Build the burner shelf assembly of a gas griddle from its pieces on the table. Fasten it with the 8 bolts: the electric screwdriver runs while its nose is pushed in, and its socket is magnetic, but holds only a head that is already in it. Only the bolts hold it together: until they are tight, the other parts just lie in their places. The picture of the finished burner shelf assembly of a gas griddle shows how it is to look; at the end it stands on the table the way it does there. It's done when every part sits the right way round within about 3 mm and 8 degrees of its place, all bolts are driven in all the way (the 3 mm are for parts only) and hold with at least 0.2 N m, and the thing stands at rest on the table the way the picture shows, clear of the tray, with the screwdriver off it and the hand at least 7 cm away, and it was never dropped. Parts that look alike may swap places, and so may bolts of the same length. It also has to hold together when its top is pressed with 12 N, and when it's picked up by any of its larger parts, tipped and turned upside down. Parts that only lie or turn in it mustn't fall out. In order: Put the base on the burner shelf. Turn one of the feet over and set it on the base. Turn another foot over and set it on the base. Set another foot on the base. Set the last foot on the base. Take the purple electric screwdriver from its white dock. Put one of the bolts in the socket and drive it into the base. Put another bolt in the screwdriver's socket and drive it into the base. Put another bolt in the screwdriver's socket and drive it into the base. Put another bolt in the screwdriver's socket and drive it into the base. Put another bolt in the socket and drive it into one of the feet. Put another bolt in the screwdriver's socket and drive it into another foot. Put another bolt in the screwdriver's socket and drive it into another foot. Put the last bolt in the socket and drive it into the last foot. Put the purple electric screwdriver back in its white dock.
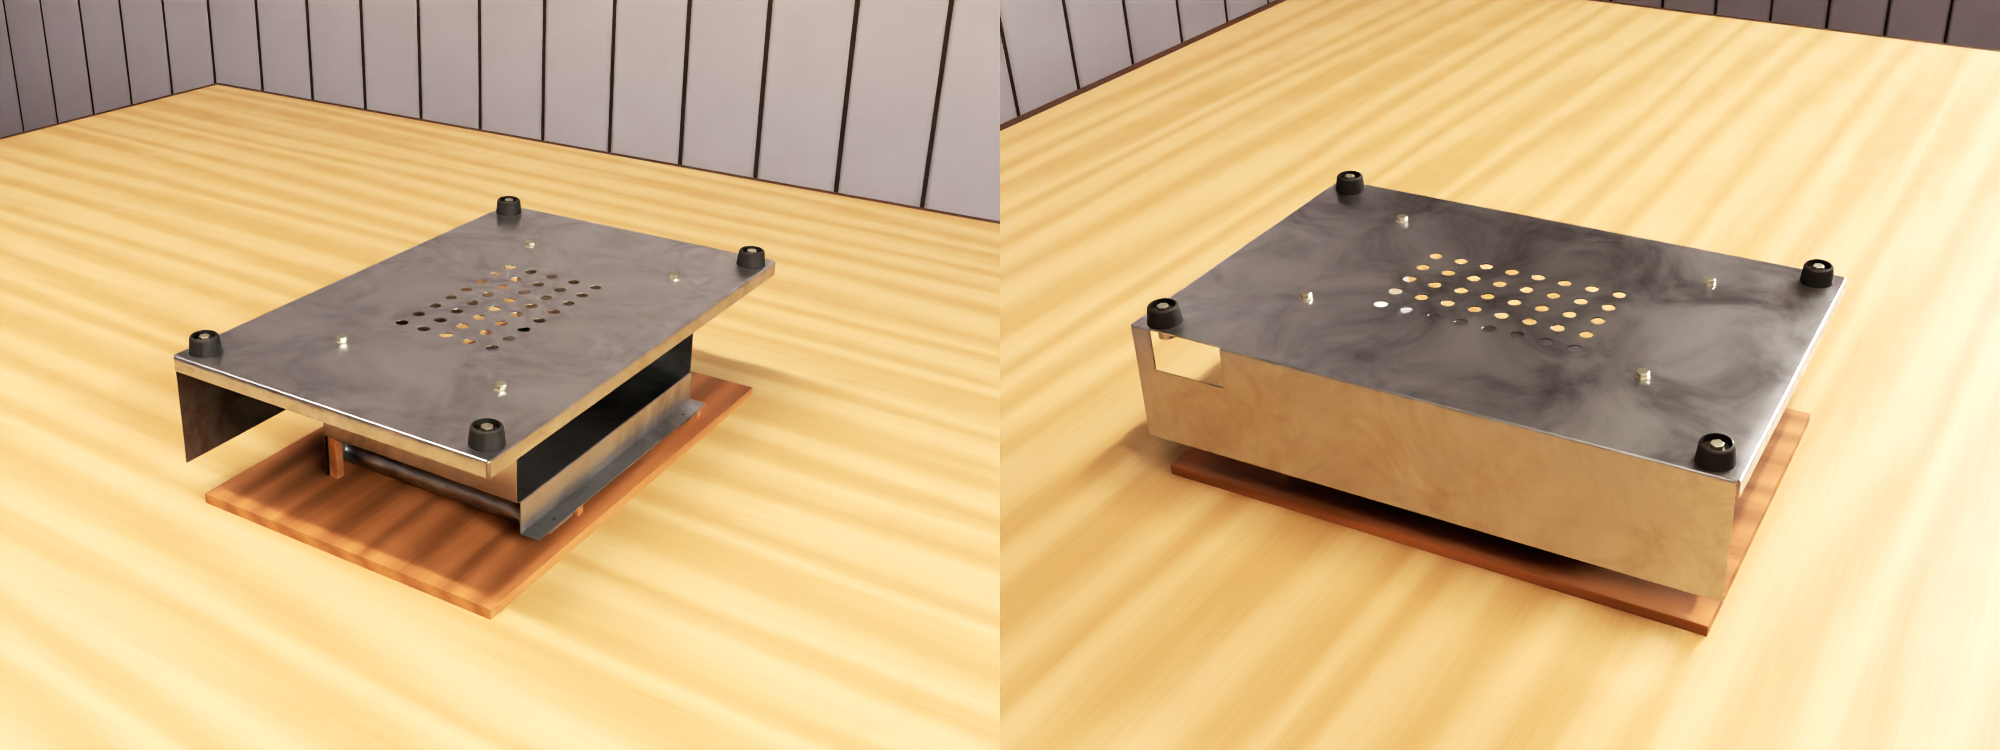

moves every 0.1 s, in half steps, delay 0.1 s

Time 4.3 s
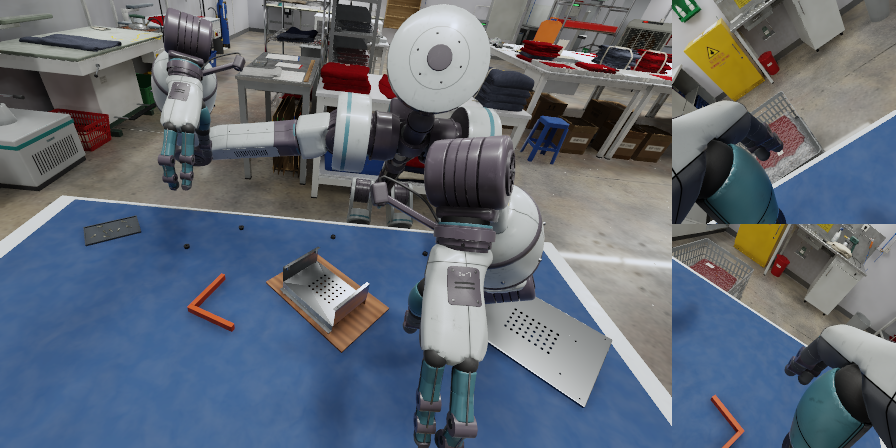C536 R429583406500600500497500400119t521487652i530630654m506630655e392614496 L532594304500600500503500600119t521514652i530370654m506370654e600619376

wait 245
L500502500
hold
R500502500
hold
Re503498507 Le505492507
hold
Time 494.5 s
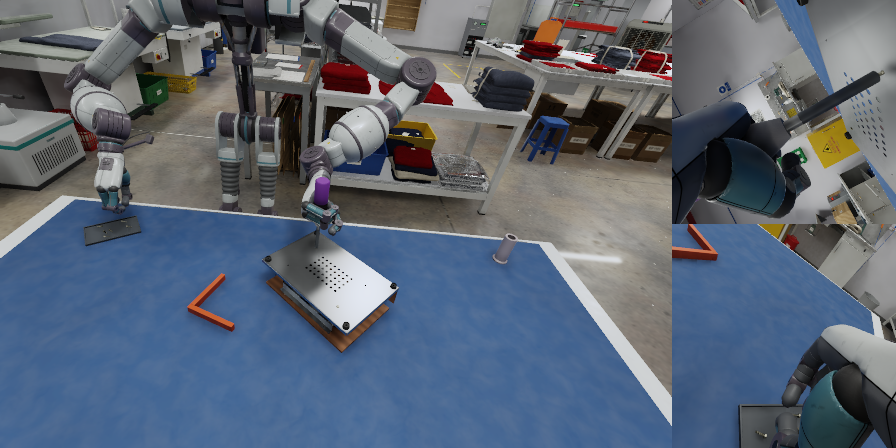C536 R346655458500600500506500400000t524544633i527574635m509554593e270599574 L512618410572509431569501573000t548426630i529453586m508453584e567558534

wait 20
L502502500
L502504498
L502506498
hold
Li502490485
L502504500
hold
L500504500
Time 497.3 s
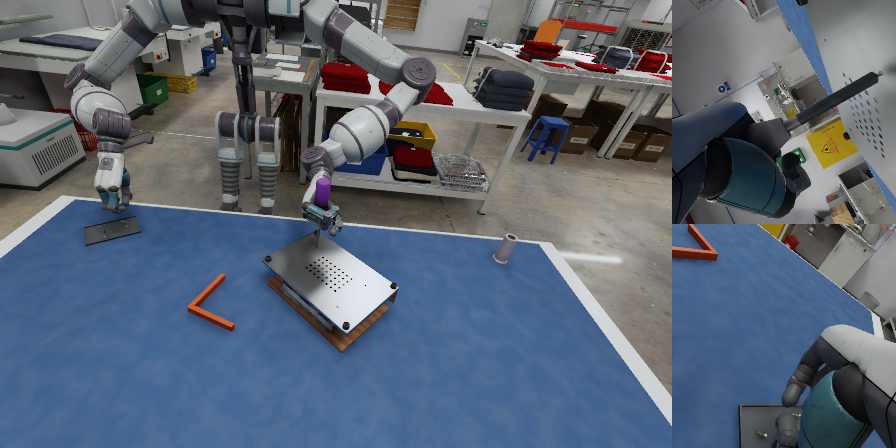C536 R346655458500600500506500400000t524544633i527574635m509554593e270599574 L512619410572509431569501573000t548426629i529453586m508453584e567558534

hold
L500504500
hold
L500506500
hold
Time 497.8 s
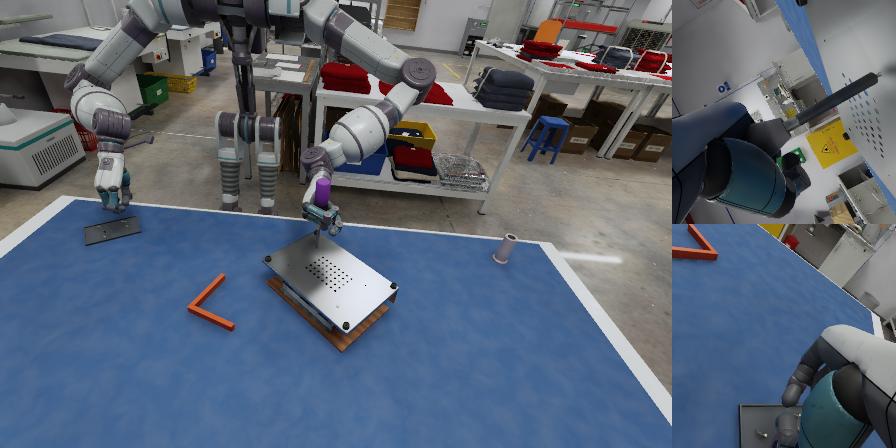C536 R346655458500600500506500400000t524544633i527574635m509554593e270599574 L512619410572509431569501573000t548426629i529453586m508453584e567558534

hold
hold
Lm501489488
L500506500
hold
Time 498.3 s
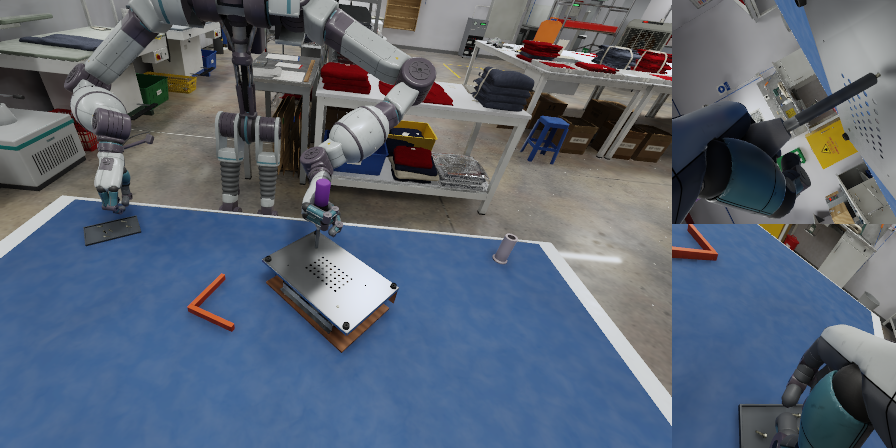C536 R346655458500600500506500400000t524544633i527574635m509554593e270599574 L512619410572510431569501573000t548426629i529453586m508453584e567558534

hold
L500506500
hold
hold
L500506500m500489488
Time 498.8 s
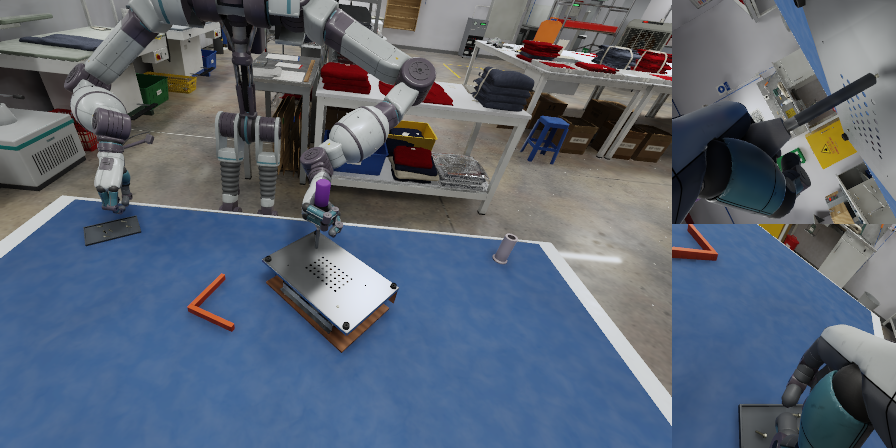C536 R346655458500600500506500400000t524544633i527574635m509554593e270599574 L512619410572510432569501573000t548426629i529453586m508453584e567559534

hold
L500506498
hold
L500506500
L500506500
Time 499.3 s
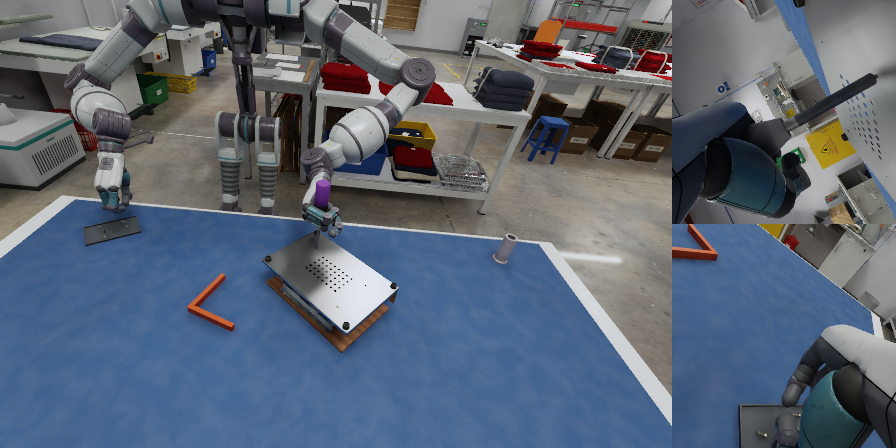C536 R346655458500600500506500400000t524544633i527574635m509554593e270599574 L512620410572510432569501573000t548426629i529453586m508453584e566559534

hold
hold
L500506500
L500508500
hold
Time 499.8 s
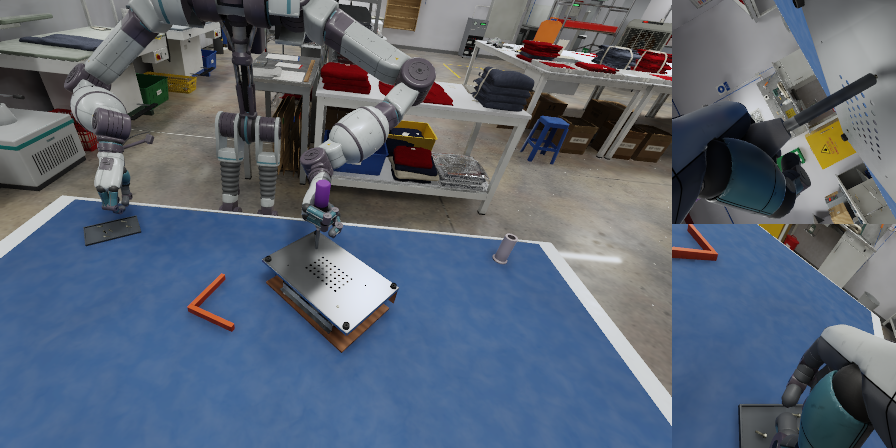C536 R346655458500600500506500400000t524544633i527574635m509554593e270599574 L512620410572510432569501573000t548426629i529453586m508453584e566559534

hold
hold
hold
hold
hold
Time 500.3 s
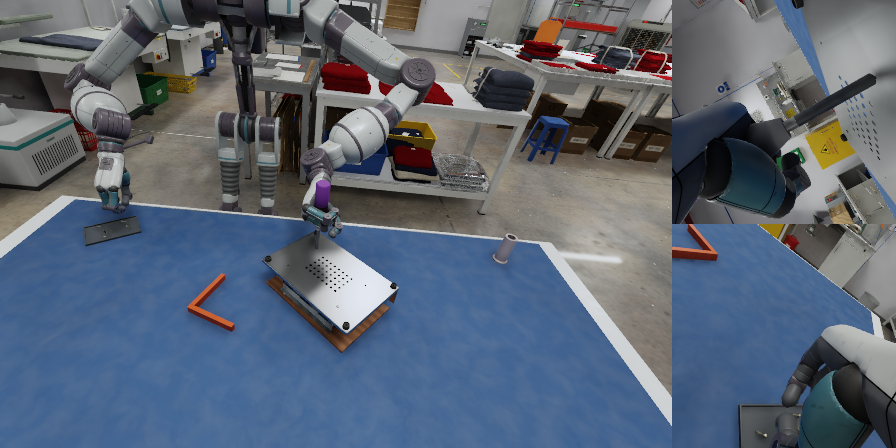C536 R346655458500600500506500400000t524544633i527574635m509554593e270599574 L512620410572510432569501573000t548426629i529453586m508453584e566559534

hold
hold
hold
hold
hold
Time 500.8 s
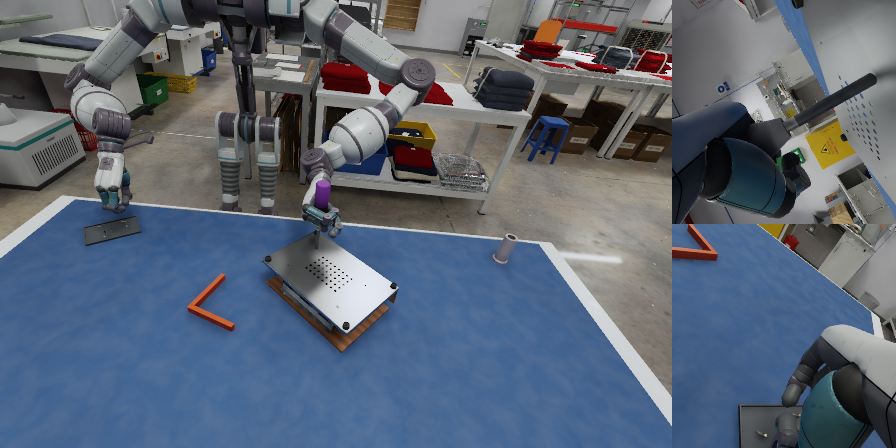C536 R346655458500600500506500400000t524544633i527574635m509554593e270599574 L512620410572510432569501573000t548426629i529453586m508453584e566559534

hold
hold
hold
hold
hold
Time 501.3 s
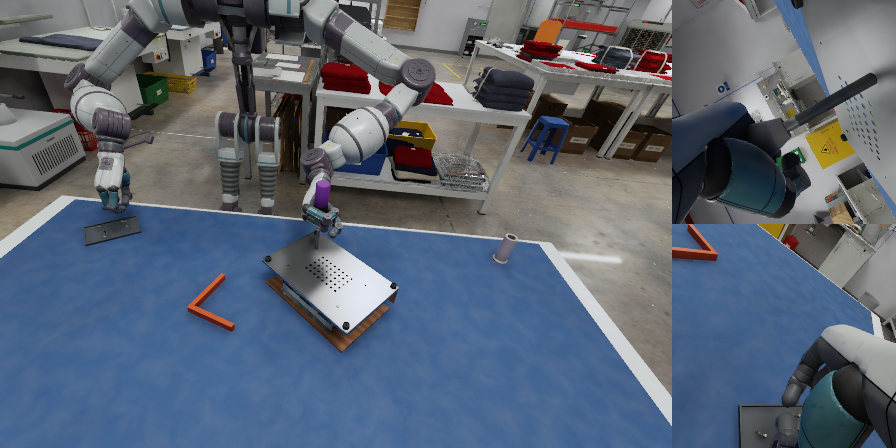C536 R346655458500600500506500400000t524544633i527574635m509554593e270599574 L512620410572510432569501573000t548426629i529453586m508453584e566559534

L500506498
hold
hold
L500504500
hold
Li501490485
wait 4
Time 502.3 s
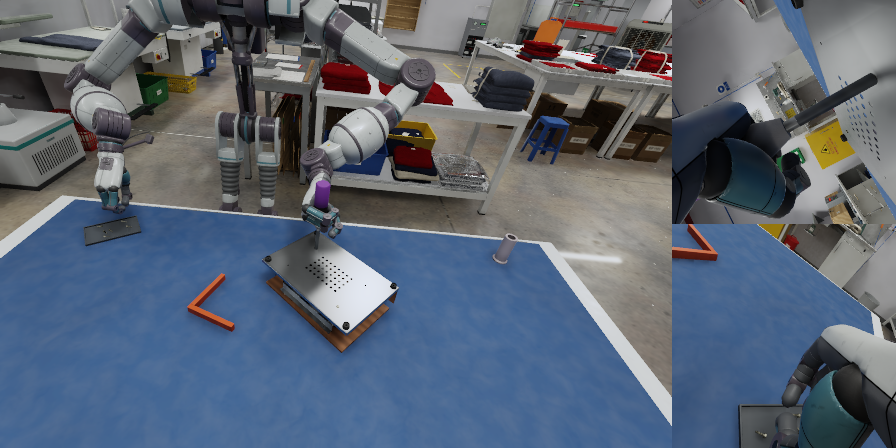C536 R346655458500600500506500400000t524544633i527574635m509554593e270599574 L512620410572510432569501573000t548426629i529453586m508453584e566559534

Li502490485
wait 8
L500504500
L500502502
L500498502
L498498502
L498498502
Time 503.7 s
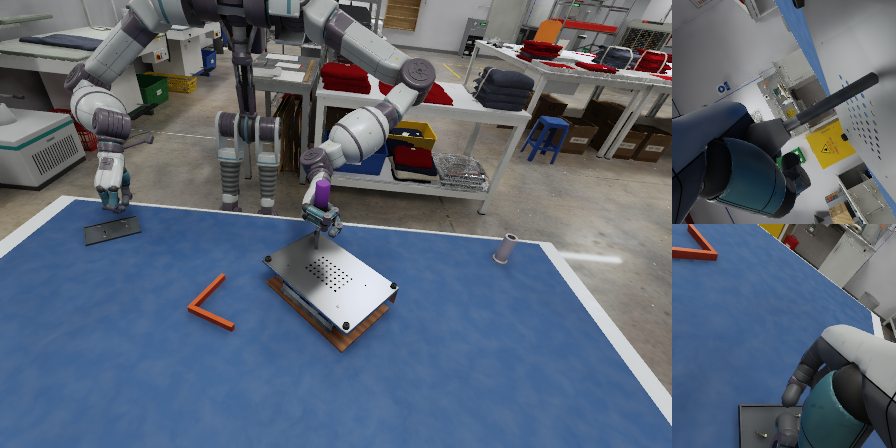C536 R346655458500600500506500400000t524544633i527574635m509554593e270599574 L512620410572510432569501573000t548426629i529453586m508453584e566559534

L498498502
L498496502i502490485
L498494502
L498492502
L498488502
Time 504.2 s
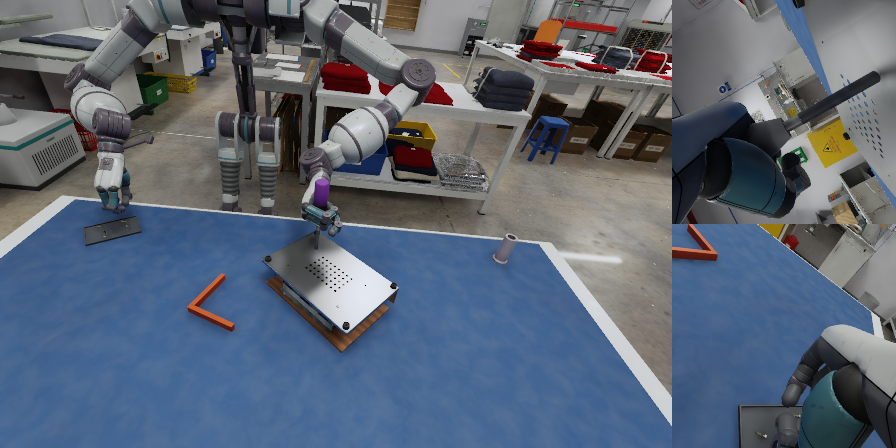C536 R346655457500600500506500400000t524544633i527574635m509554593e270599573 L512619411572508431569501573000t548426630i529453586m508453584e566559534

L500486502
L500488502
L500490500
L500492498
L500494500
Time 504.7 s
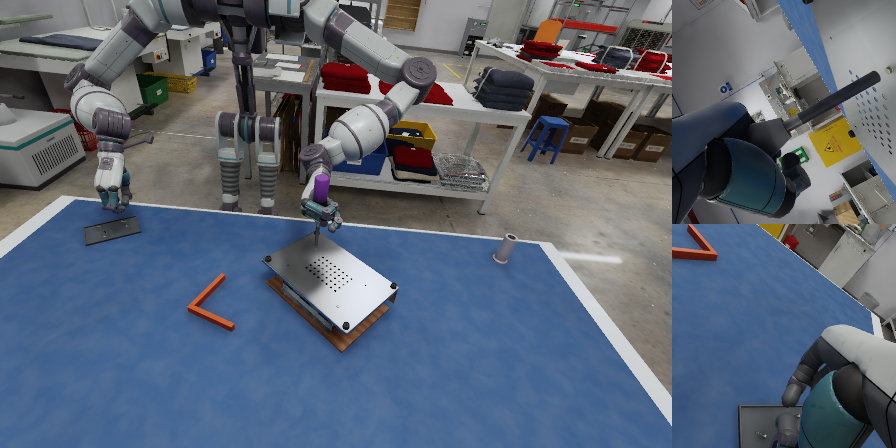C536 R346654458500600499506499400000t524544633i527574635m509554593e270599573 L511616411572508431569501573000t548426630i529453586m508453584e567558534

L500496500
L500496502
Lm500489489
hold
hold
hold
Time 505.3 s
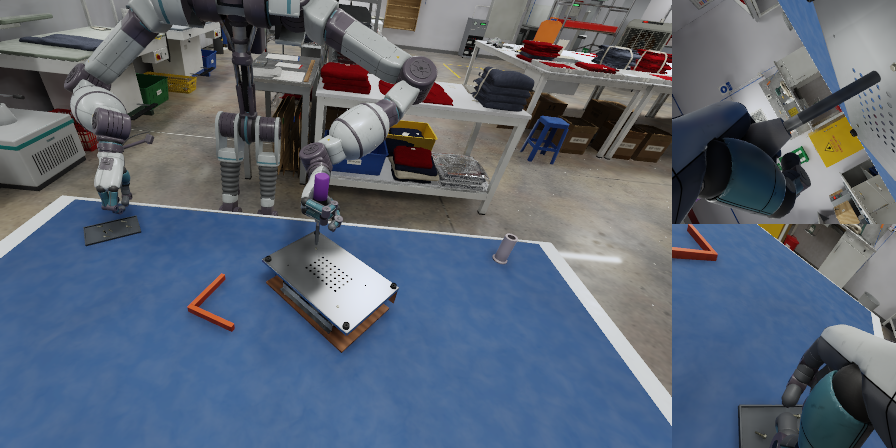C536 R346654458500600500506500400000t524544633i527574635m509554593e270599573 L511615411572508431569501573000t548426630i529453586m508453584e567558534

L500500500
hold
Lm500490488
hold
hold
hold
hold
hold
hold
hold
hold
hold
hold
hold
hold
hold
hold
hold
hold
hold
hold
hold
hold
hold
Lm500490487
hold
hold
hold
hold
hold
hold
Lm501489488
hold
hold
hold
hold
hold
Lm500489488
hold
hold
hold
hold
hold
hold
hold
hold
hold
hold
hold
hold
hold
Li501490485
hold
Lm500489489
hold
hold
hold
Li502490485
Lm500490488
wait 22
Lm500490487
hold
hold
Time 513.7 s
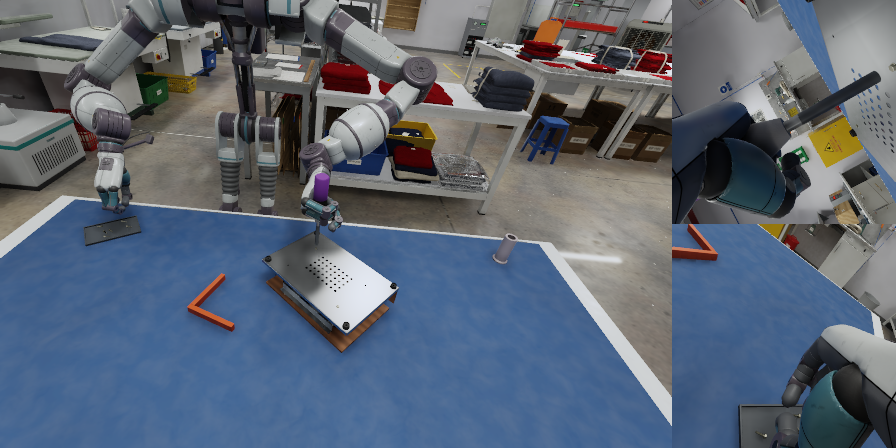C536 R346655458500600500506500400000t524544633i527574635m509554593e270599574 L511615411572508431569501573000t548426630i529453586m507454584e567558534

hold
hold
Li502490485
Lm501490488
hold
hold
hold
Lm500489488
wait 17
Lm500489489
hold
hold
hold
hold
hold
hold
Lm500490488
hold
hold
hold
hold
hold
hold
hold
hold
R500508500500502502500
R500524500497502504500
R502544502493502507500
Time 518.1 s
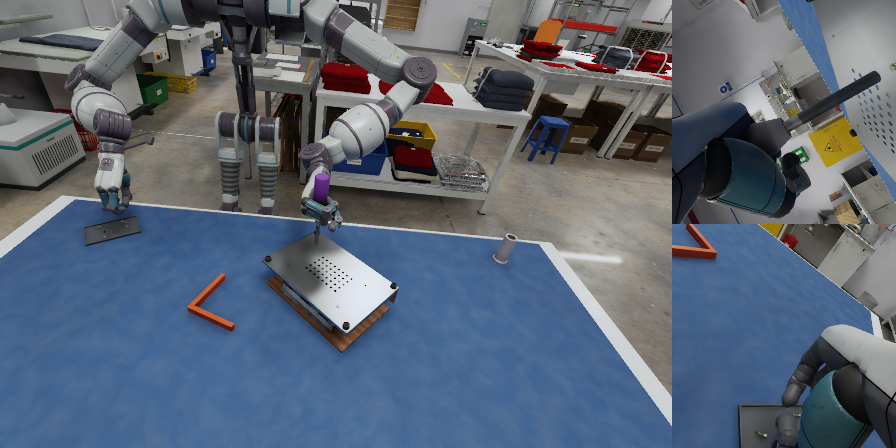C536 R346656457499600499505499400000t524544633i527574635m509554593e271600574 L511615411572508431569501573000t548426630i529453586m508453584e567558534

R502564502490502511500
R504570503492502511500
R502558500495502507500
R500540500
R500524500498500502500
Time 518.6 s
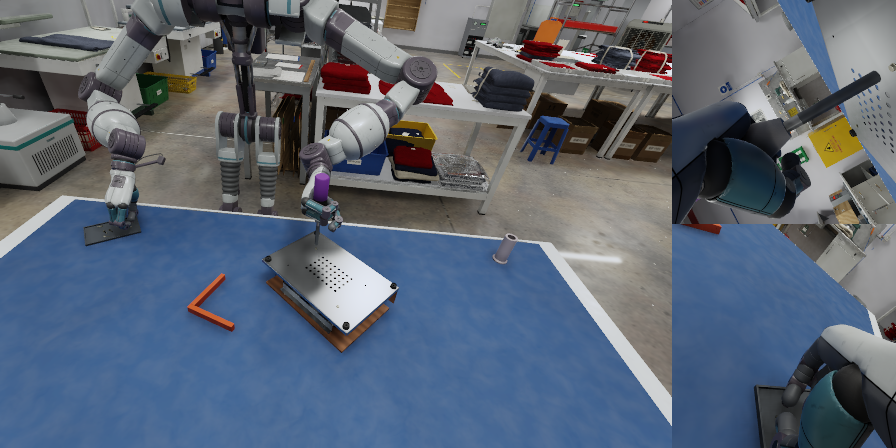C536 R346671457492600494504494400000t524544633i527574635m509554593e277607577 L511615411572508431569501573000t548426630i529453586m508453584e567558534

R500514502
Li501490485
hold
R500500500
hold
Li502490485
hold
Ri500500501
hold
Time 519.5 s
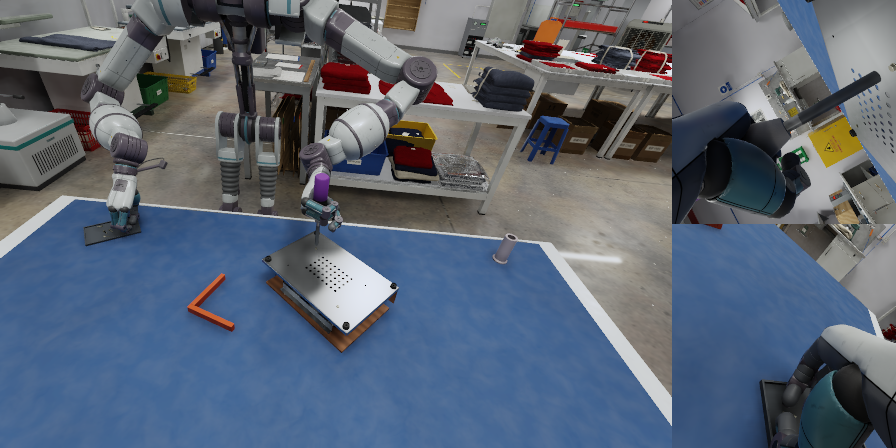C536 R346673457491599493504494400000t524544633i527573635m509554593e278608578 L511615411572508431569501573000t548426629i529453586m507453584e567558534

hold
Lm500490487
Ri499500500
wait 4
R500502500
Lm501489488
Rt500502500i500498500
Rt500505500i501495500
hold
Rt500504500i501496500
Rt500503500i500496500
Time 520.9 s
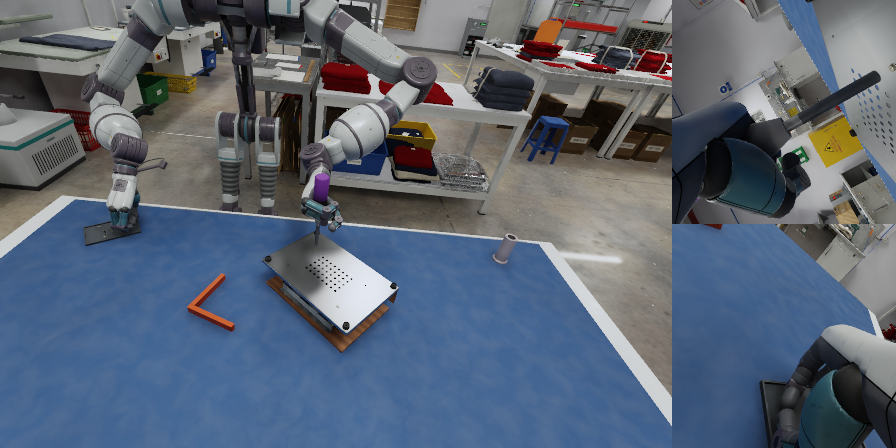C536 R346673457491599493504494400000t524548633i528568635m509554593e278608578 L511615411572508431569501573000t548426629i529453586m508454584e567558534

Rt499500500i500500501
Rt500501499i500499500m500500499
Rt500503498i500497499m500500496
Rt501504498 Lm500489488
Ri501497498m500500496
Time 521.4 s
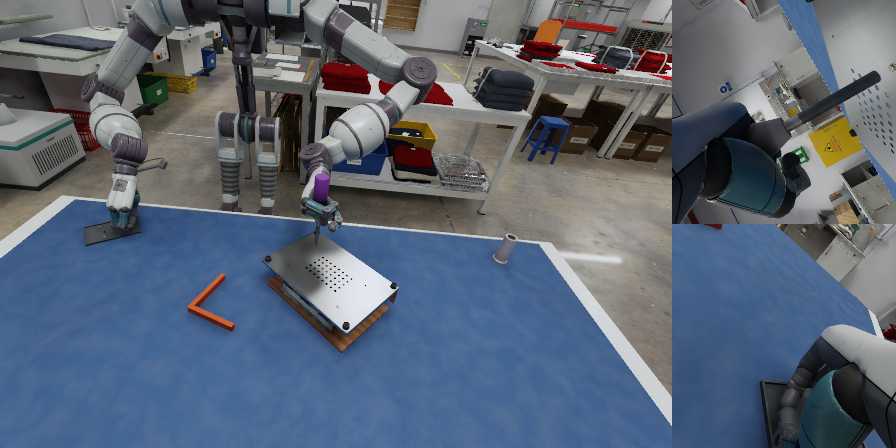C536 R346673457492599494504494400000t524550632i528566635m509554590e278608578 L511615411572508431569501573000t548426629i529453586m508454584e567558534

Rm500500496
Rm500500496e532530527
Ri500497499m500500496
R500502502m500500496
Rt500502500i500498500m500500496
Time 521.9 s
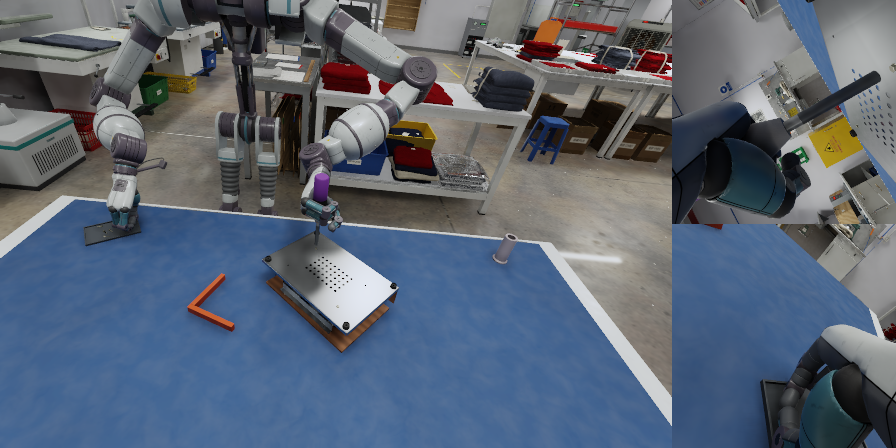C536 R346673458492599494504494400000t524550632i528566634m509555584e282612582 L511615411572508431569501573000t548426629i529453586m508454584e567558534

Rm500501498
R500498500
R500490500m500500501
R500482500500498500500i500498499 Lm500489489
R498472500502490500500t501503499
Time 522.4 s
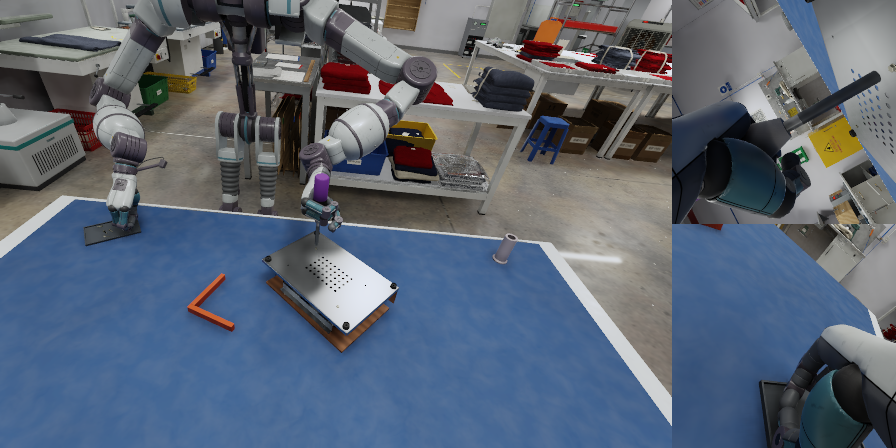C536 R346672457492599494504494400000t524550633i528566635m509555582e282612582 L511615411572508431569501573000t548426629i529453586m508453584e567558534

R496474499504478501500i501497499m500500501
R494484497508462499500
R496496497510448497500t501503498
R493498495509442495500
R492500497507440495500
